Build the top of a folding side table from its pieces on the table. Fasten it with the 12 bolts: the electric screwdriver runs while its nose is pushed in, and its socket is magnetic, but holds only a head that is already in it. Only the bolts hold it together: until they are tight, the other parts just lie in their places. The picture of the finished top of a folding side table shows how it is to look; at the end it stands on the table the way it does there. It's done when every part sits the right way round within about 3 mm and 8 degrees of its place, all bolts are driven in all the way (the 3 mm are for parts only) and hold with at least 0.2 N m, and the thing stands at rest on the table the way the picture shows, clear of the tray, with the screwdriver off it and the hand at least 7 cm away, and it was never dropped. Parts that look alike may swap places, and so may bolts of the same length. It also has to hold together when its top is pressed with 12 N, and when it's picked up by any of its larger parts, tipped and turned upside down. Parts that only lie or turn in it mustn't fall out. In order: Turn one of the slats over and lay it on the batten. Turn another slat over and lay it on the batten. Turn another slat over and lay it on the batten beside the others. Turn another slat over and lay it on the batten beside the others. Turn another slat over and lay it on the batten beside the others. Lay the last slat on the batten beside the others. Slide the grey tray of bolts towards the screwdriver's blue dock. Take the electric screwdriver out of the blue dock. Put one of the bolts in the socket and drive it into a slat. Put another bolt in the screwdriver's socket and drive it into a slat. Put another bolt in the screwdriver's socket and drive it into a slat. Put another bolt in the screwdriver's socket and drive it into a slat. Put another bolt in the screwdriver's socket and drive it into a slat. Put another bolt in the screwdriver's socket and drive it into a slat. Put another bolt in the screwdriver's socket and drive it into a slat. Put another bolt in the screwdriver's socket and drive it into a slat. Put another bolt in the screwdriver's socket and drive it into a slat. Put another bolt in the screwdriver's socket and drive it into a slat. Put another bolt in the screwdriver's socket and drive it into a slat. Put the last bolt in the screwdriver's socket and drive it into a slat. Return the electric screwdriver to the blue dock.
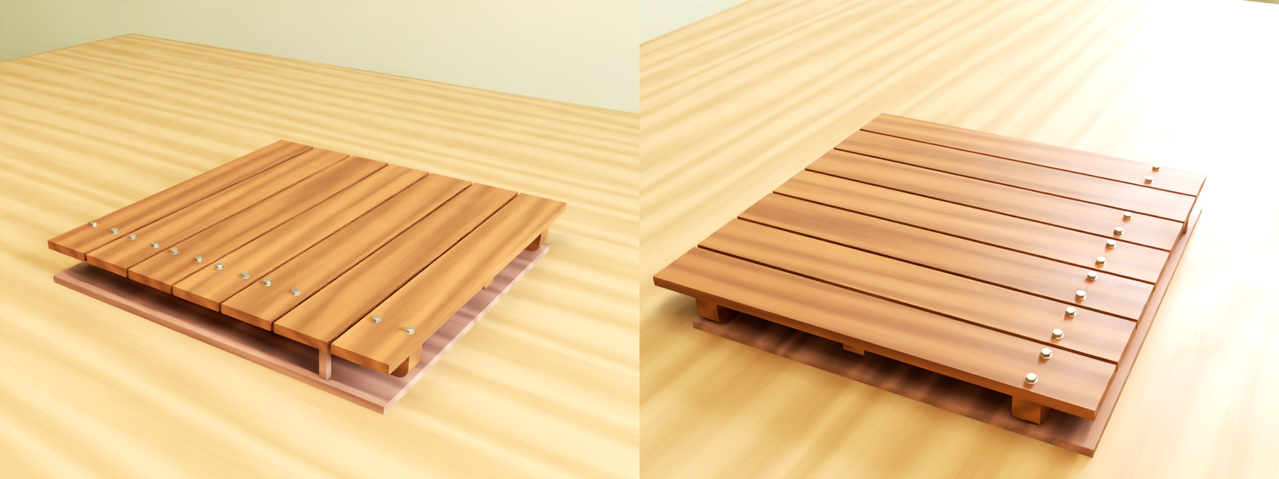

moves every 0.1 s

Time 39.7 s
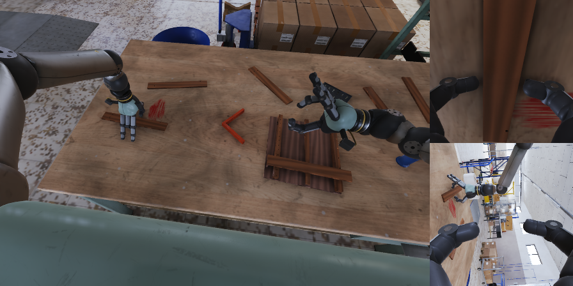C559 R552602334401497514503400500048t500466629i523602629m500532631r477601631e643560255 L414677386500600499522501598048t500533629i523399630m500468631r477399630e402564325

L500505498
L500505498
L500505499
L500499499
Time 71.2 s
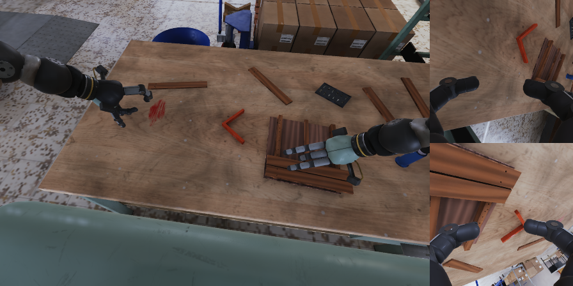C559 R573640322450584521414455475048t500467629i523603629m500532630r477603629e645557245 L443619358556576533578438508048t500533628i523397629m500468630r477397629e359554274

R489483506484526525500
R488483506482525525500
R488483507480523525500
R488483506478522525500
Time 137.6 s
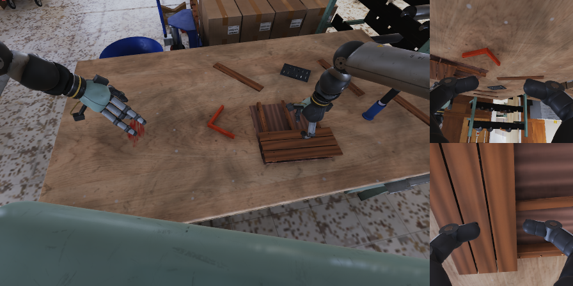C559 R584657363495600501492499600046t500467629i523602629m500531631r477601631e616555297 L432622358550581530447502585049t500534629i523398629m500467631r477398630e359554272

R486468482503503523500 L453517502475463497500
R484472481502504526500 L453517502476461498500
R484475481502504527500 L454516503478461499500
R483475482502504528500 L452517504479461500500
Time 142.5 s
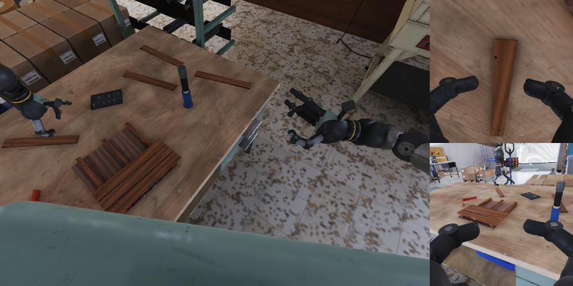C559 R551612334401499516516500599047t500467629i523602629m500532630r477601631e641575248 L347655365499600501506501400049t500534629i523398629m500467631r477398630e370562297

hold
hold
hold
hold
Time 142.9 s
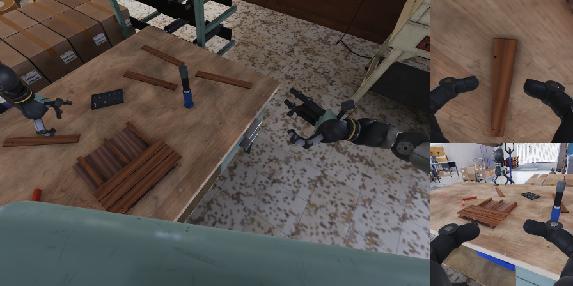C559 R552612335401499516516500599047t500467629i523602629m500532630r477601631e642575249 L347655365500600502506502400049t500534629i523398629m500467631r477398630e371562298

hold
hold
hold
hold
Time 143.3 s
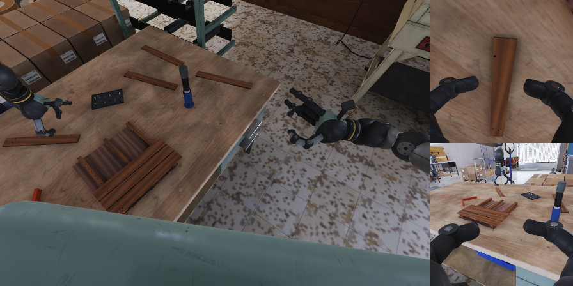C559 R552612334401499516516500599047t500467629i523602629m500532630r477601631e642575249 L347655365500600502506502400049t500534629i523398629m500467631r477398630e371562298

hold
hold
hold
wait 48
L500502498
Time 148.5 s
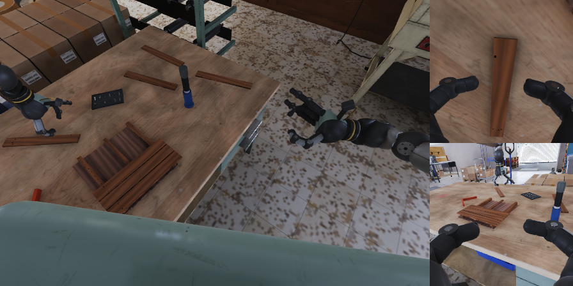C559 R552612334401499516516500599047t500467629i523602629m500532630r477601631e642575249 L347655365500600502506502400049t500534629i523398629m500467631r477398630e371562298

L499508498
L499517498
L498526497
L498532497500499500500
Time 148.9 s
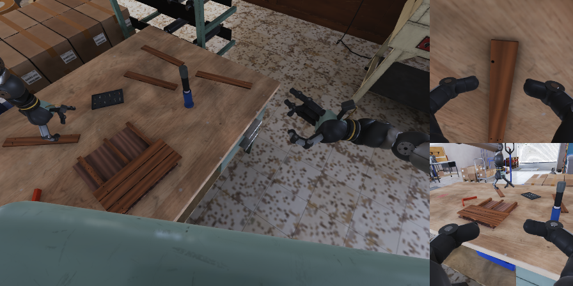C559 R552612334401499516516500599047t500467629i523602629m500532630r477601631e642575249 L346664365500600501507501400049t500534629i523398629m500467631r477398630e373565300

L498532497
L499528497
L500521498500500501500
L501513499
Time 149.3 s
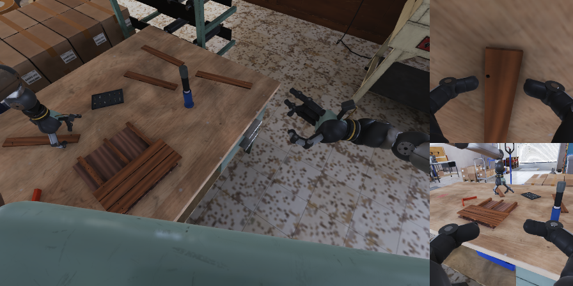C559 R552612334401500516516500599047t500467629i523602629m500532630r477601631e642575248 L346675364500600501507501400049t500534629i523398629m500467631r477398630e377572303

L501508498
L500503499
hold
hold
L501499498
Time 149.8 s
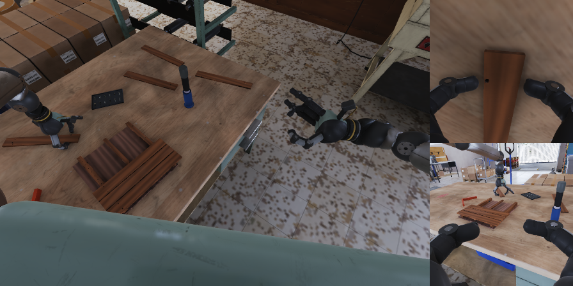C559 R552612334401499516516500599047t500467629i523602629m500532630r477601631e642575249 L346678364499600501507501400049t500534629i523398629m500467631r477398630e379574304

hold
hold
hold
L500501499
L500504499
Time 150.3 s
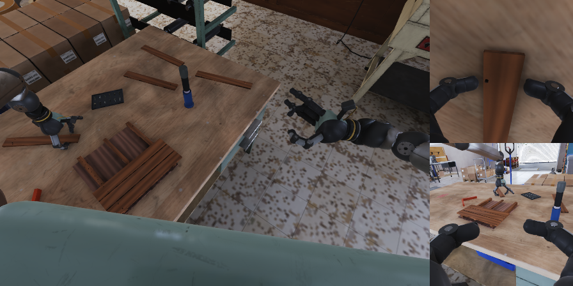C559 R552612334401499516516500599047t500467629i523602629m500532630r477601631e642575249 L345678364499600501507501400049t500534629i523398629m500467631r477398630e379574304

L501505499500500499500
L501504499
L501498499
Lm500501500
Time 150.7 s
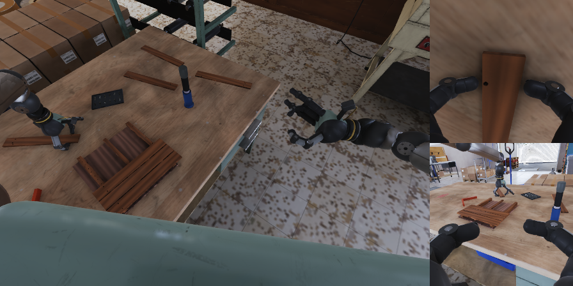C559 R551612335401499516516500599047t500467629i523602629m500532630r477601631e642575249 L345679364500600501507501400049t500534629i523398629m500467631r477398630e380576306

hold
hold
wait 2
Lm500501500
L501500499t500496500m500504500
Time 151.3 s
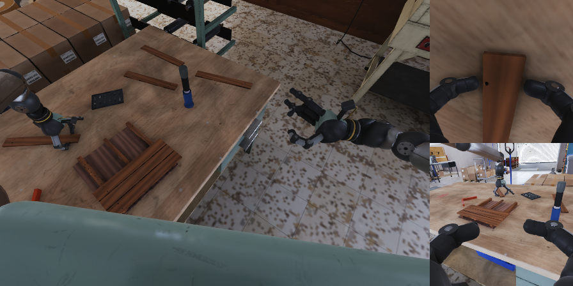C559 R552612334401499516516500599047t500467629i523602629m500532630r477601631e642575249 L345679364500600501507501400048t500534629i523398629m500468631r477398630e380575305

Lt500492500m500508500
Lt500489500m500510500
L501500499t500489500m500511500
Lt500499499m500503499
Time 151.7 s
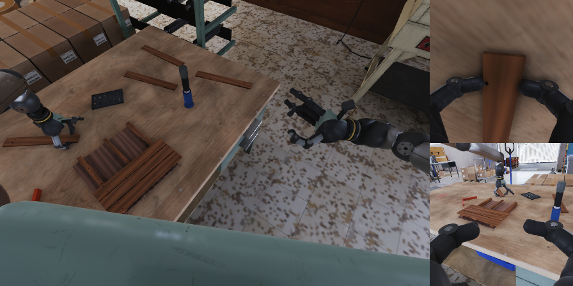C559 R552612334401499516516500599047t500467629i523602629m500532630r477601631e642575249 L345679364500600501507501400037t500528629i523398629m500474631r477398630e380575306

Lt500493497i500501502m500513494r500502502
Lt500488493i500504503m500522487r500505504
Lt500484492i500506505m500525486r500508507
Li500506505m500523488
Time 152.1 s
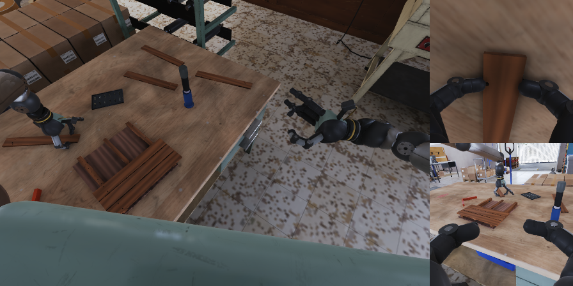C559 R552612334401499516516500599047t500467629i523602629m500532630r477601631e642575249 L345679364500600501507501400035t500528629i523401632m500475629r477401633e380576306

Lt500483493i500506505m500524488r500506505
Li500506505r500507505
Lt500484492i500506505r500508506
L502500496499500500500i500507505
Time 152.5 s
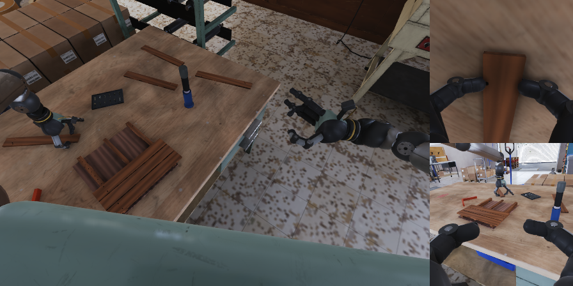C559 R552612334401499516516500599047t500467629i523602629m500532630r477601631e642575249 L345679365500600502507502400035t500528629i523404635m500475630r477404635e380575306

L505499493
L510498489t500484492i500507505r500507505
L518499484i500507504
L523499481i500507504
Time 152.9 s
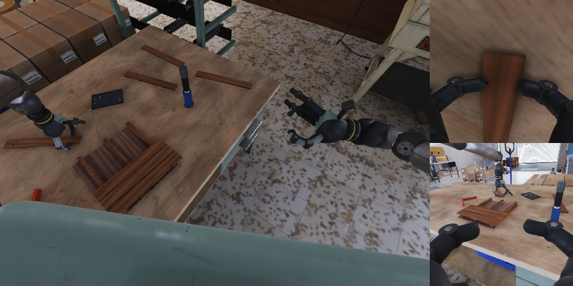C559 R552612334401499516516500599047t500467629i523602629m500532630r477601631e642575249 L349678362500600502508502400035t500527629i523408637m500475630r477407637e374573298

L522499482i500507504
L518500485i500507504
L514501490i500507504
L508501493
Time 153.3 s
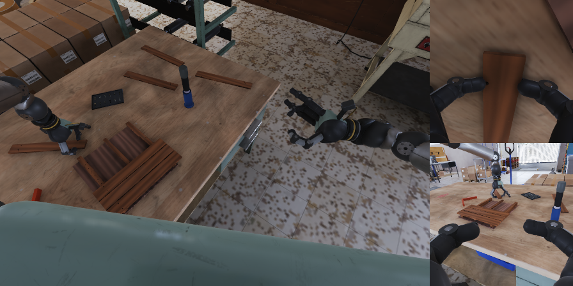C559 R552612335401499516516500599047t500467629i523602629m500532630r477601631e642575249 L356678357500600502508502400035t500527629i523411639m500475630r477409639e368570291

L504501495i500507504
hold
hold
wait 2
Lt500491497i500503502m500513495r500501501
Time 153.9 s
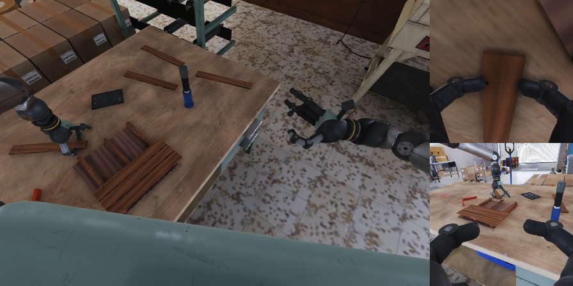C559 R552612335401499516516500599047t500467629i523602629m500532630r477601631e642575249 L357678356500600502508502400035t500527629i523411639m500475630r477409639e368570290

Lt500501500i500499500m500501500r500500501
Li500501500m500499500r500501500
Li500501500r500501500
Lt500502500i500501500m500499500r500501501
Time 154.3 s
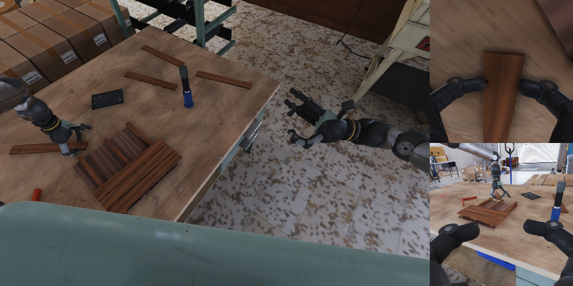C559 R552612335401499516516500599047t500467629i523602629m500532630r477601631e642575249 L357678356500600502508502400036t500528629i523409638m500474630r477408637e368570290

Lt500502500i500502501m500498500r500503502
Lt500506500i500502501m500495500r500501501
Li500498499m500493500r500496497
Li500495497m500495500r500491493
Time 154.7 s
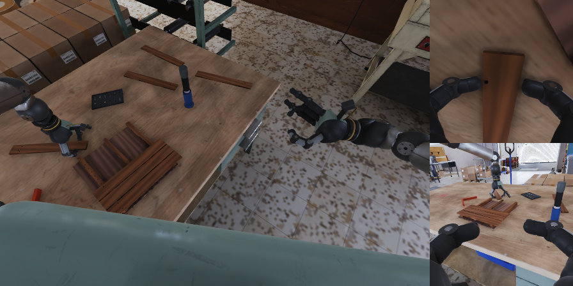C559 R552612335401499516516500599047t500467629i523602629m500532630r477601631e642575249 L357678356500600501508501400045t500533629i523408637m500469630r477406636e368570290

Lt500502500i500489492r500491493
L501497499i500490492r500492493
L500493499i500491492r500496497
L495490498i500497497
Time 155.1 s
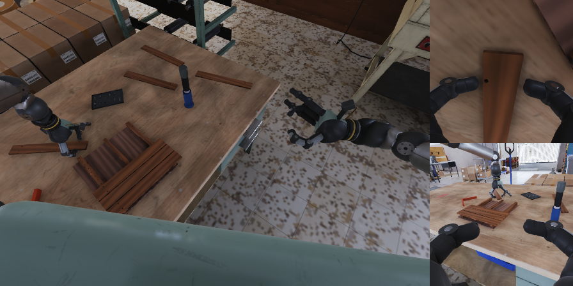C559 R552612334401499516516500599047t500467629i523602629m500532630r477601631e642575249 L357677355500600501507501400048t500534629i523397629m500468630r477398630e368570290

L485491498
L475493497i500501501
L467497496
L464500496
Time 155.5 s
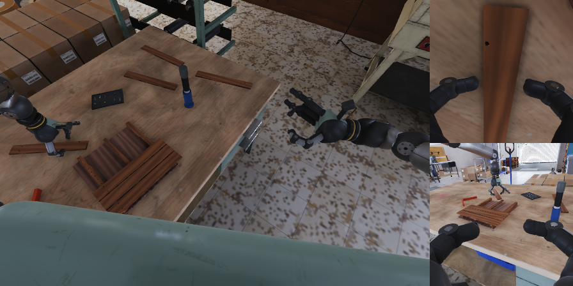C559 R552612335401499516516500599047t500467629i523602629m500532630r477601631e642575249 L345675354501600501507501400048t500534629i523397629m500468630r477397629e368570291

L468501496
L474500497500500501500
L479498497
L486498497
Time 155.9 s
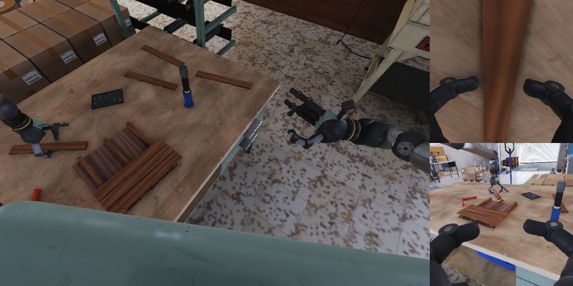C559 R552612334401500516516500599047t500467629i523602629m500532630r477601631e642575249 L335675354500600500507500400048t500534629i523398629m500468630r477397629e372572296

L491499498
L495499499
hold
hold
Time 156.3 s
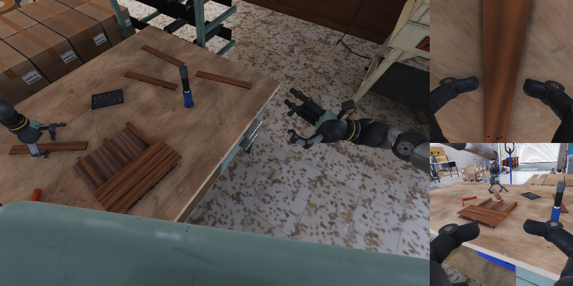C559 R552612334401499516516500599047t500467629i523602629m500532630r477601631e642575249 L332675353500600500507500400048t500534629i523398629m500468630r477397629e374573299

hold
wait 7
L501500498
L501502499
L501504500
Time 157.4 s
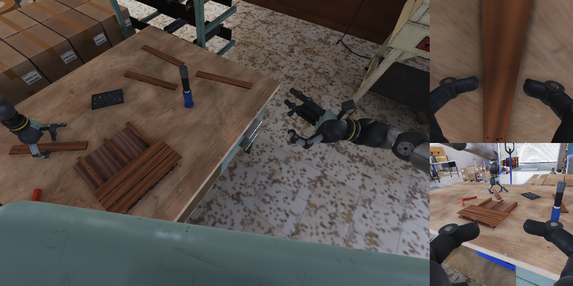C559 R552612334401499516516500599047t500467629i523602629m500532630r477601631e642575249 L332676354500600500507500400048t500534629i523398629m500468630r477397629e375574300

L501504500
L501504499
L501504498
L501505498
